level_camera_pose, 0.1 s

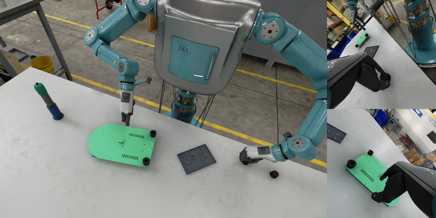R -110 638 465, 0 100 0, -12 0 -99, 29, tips 15 17 124, 15 77 125, 7 44 74. L 413 712 316, 0 100 0, 98 0 -21, 14, tips 15 -26 124, 15 -66 126, 6 -43 74. Base. Camera 1490, 5 77 64, 100 -7 0
R473659366500600500488500401029t500500500i500500500m500500500 L603678329500600500598500479014t500500500i500500500m500500500 B500500500

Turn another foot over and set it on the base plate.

R473659366500600500488500401028 L603678329500600500598500479000t501489498i502511496m500500497
